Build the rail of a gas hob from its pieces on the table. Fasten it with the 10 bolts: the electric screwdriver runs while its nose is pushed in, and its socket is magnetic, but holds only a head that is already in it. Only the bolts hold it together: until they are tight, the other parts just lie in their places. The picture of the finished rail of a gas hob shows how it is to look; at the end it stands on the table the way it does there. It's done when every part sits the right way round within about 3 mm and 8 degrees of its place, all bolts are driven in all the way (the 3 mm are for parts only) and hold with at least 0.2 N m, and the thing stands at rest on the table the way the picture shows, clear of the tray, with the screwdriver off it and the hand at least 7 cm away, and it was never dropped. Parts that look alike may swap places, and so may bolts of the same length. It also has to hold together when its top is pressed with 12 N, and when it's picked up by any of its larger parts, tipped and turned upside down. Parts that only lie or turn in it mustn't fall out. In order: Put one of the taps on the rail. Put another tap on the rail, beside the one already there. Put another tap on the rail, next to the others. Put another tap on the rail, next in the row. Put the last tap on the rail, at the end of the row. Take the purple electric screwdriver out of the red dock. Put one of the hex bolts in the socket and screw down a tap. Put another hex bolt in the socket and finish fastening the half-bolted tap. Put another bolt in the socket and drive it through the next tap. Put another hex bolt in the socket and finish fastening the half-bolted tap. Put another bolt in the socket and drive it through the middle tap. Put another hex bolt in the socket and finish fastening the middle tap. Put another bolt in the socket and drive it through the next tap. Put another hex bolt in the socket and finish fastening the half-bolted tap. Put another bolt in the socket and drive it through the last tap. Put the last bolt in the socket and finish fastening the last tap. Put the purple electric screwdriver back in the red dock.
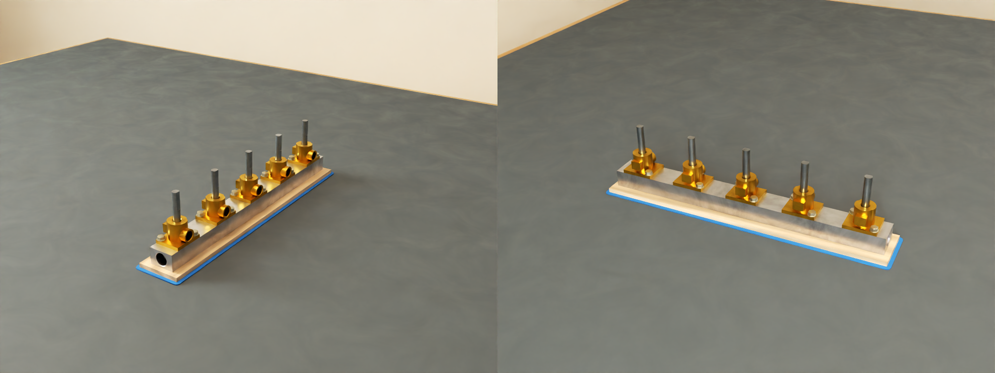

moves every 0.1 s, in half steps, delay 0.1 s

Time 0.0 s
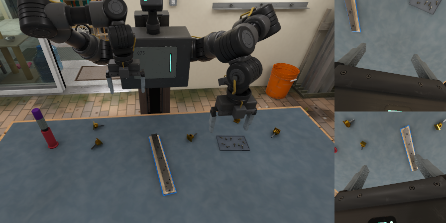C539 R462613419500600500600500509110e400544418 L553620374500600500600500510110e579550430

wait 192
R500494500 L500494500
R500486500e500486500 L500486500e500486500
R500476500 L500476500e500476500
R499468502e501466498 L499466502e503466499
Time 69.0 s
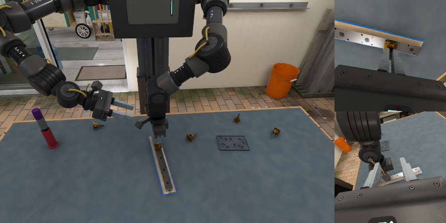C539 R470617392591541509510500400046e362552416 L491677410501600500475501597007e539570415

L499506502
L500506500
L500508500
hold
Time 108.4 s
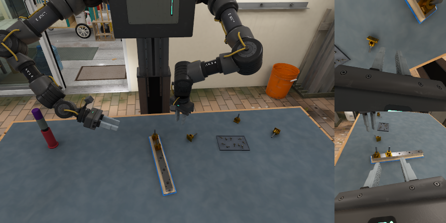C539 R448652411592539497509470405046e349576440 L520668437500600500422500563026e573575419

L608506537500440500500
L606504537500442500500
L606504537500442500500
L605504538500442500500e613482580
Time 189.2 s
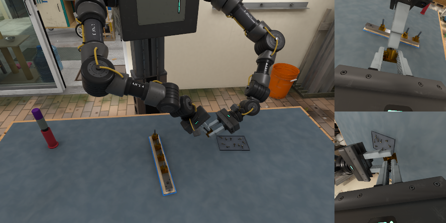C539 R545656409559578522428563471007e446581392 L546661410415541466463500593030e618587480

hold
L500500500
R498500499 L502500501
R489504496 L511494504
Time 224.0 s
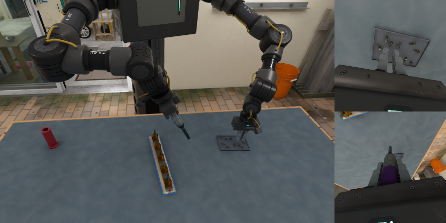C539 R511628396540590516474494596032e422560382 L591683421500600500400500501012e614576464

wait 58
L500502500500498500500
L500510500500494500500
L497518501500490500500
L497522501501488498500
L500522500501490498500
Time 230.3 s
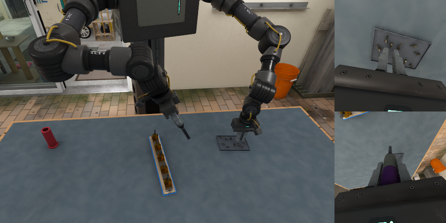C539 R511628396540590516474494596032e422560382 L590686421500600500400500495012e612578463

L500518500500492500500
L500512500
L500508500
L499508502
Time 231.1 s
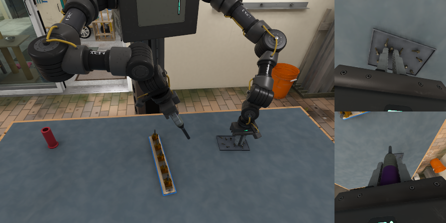C539 R511628396540590516474494596032e422560382 L590691421500600500400500491012e610581463

L499504502
hold
hold
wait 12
L500500500500500500488
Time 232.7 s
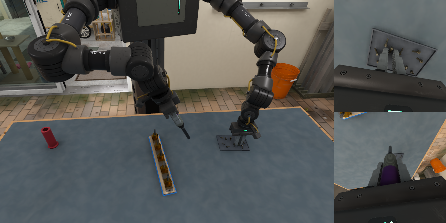C539 R510628396540590516474494596032e422560382 L590691421500600500400500491012e610581463

hold
hold
hold
hold
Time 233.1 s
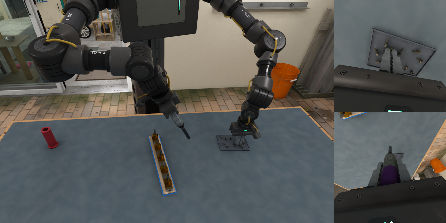C539 R511628396540590516474494596032e422560382 L590691421500600500400500491003e610581463

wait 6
L499492502
L500476500
L482464495498510506500
L456462487492526516500
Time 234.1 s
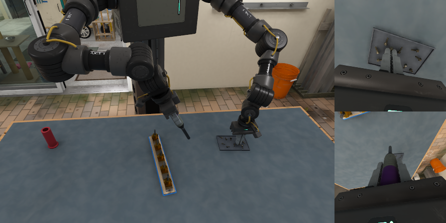C539 R511629396540590516474494596032e422560382 L590688421500600500400500492003e610580463

L427466478485542527500
L409470474481552533500
L399474472476556534500
L395478472470556533500
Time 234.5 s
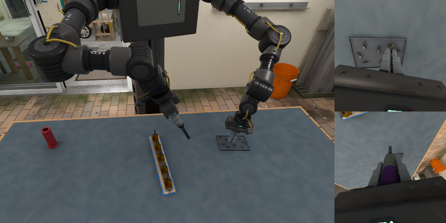C539 R511628396540590516474494596032e422560382 L576682417481598493404483522003e613577464

L395478472466556534500
L397476473462554532500
L400474470458552531500
L400474470454552530500
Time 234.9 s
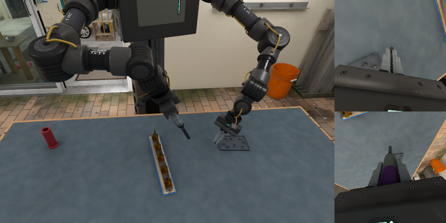C539 R511628396540590516474494596032e422560382 L553677410453587481427475564003e613580465

L404474471453546527500
L409474476455542523500
L422476479459534518500
L434480483464528516500
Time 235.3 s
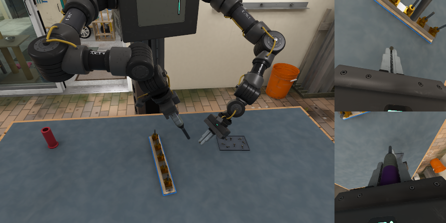C539 R511628396540590516474494596032e422560382 L535672405434571474453488588003e609584465

L451486488472518513500
L465490491479512509500
L481494495487508506500
hold
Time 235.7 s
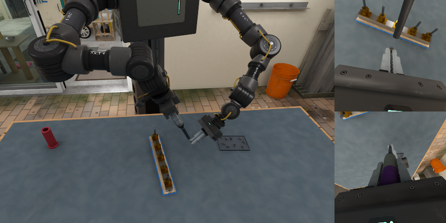C539 R511628396540590516474494596032e422560382 L528670403427562471463499593003e606587464

hold
hold
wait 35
R502504501
R504514501
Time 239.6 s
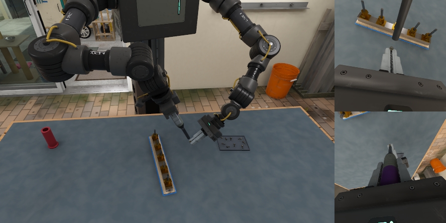C539 R511629396540590516474494596032e422560382 L528670403427562471463500593003e606587464

R506520502
R507518503
R507512503
R506508502
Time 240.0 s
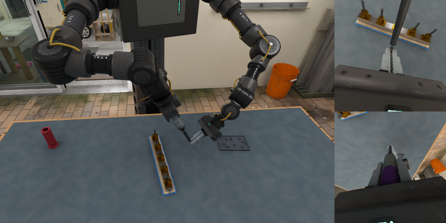C539 R512633396540590516474494596032e424563382 L528670403427562471463500593003e606587464

R502506501
R502506501
R503504503
R503498503
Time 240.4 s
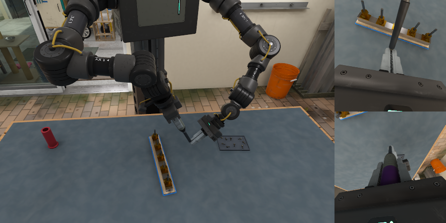C539 R513634396540590516474494596032e425564382 L528670403427562471463500593003e606587464

R501498503498494499500
R498500506495486496500
R495502502491478495500
R495502496488472493500
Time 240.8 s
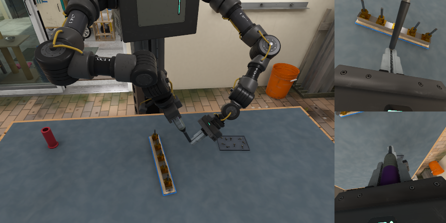C539 R513634397540590516468497595032e425564382 L528670403427562472463500593003e606587464

R500500494485466494500e504486495
R506500496481460495500 Le501496496
R508498501477452493500
R506498507474446490500 L499496502
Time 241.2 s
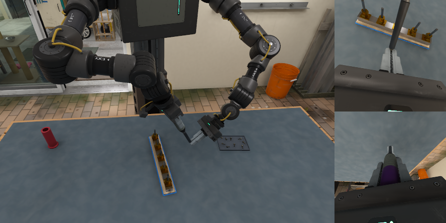C539 R513634396540590517446508584032e425562382 L528670403427562471463500593003e606587464

R499500508469436486500
R496502505465422484500
R496502499460410482500
R501502498455400483500e507476494
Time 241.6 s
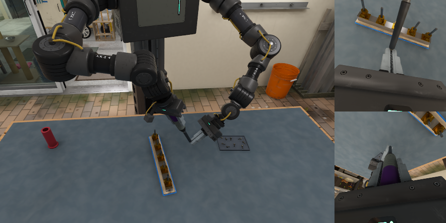C539 R512634397540590516416529546032e425560381 L528670403427562471463500593003e606586464

R503500499453398482500
R502498501453396482500
R500498500465422486500
R499498502481460493500
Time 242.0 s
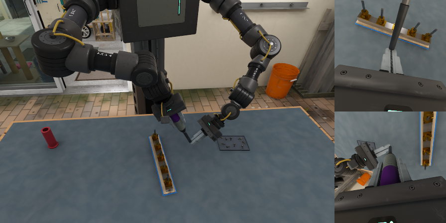C539 R513634396540590516416543468032e426555380 L528670403427562471463500593002e606586464

hold
R500498500498498499500
hold
hold
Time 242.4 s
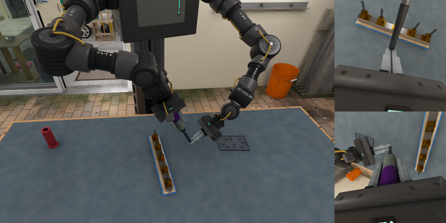C539 R513634396540590516418543462032e426555380 L528670403427562471463500593002e606586464

hold
hold
hold
hold
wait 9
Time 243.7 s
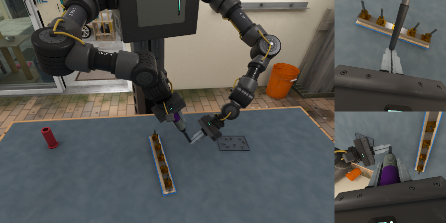C539 R513635396540590516418543462032e426555380 L528670403427562471463500593002e606586464

hold
hold
hold
hold
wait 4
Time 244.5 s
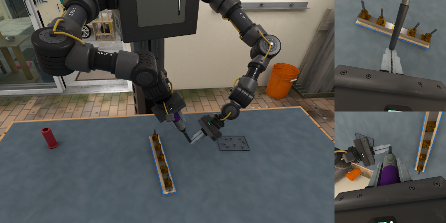C539 R513634396540590516418543462032e426555380 L528670403427562471463500593002e606586464

hold
hold
hold
hold
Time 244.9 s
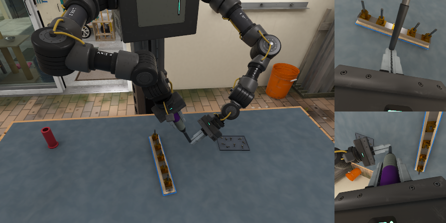C539 R513634396540590516418543462032e426555380 L528670403427562471463500593002e606586464

hold
hold
hold
hold
hold
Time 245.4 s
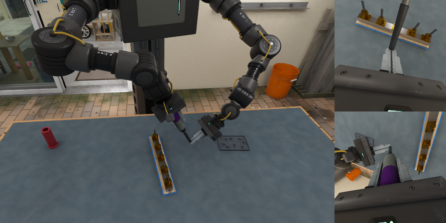C539 R513634396540590516418543462032e426555380 L528670403427562471463500593002e606586464

hold
hold
hold
hold
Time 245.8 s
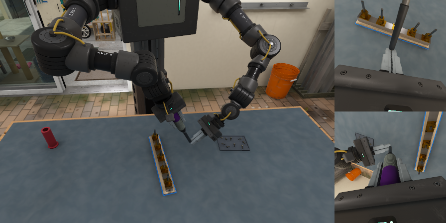C539 R513634396540590516418543462032e426555380 L528670403427562471463500593002e606586464

hold
hold
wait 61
L499500502500500500514
hold
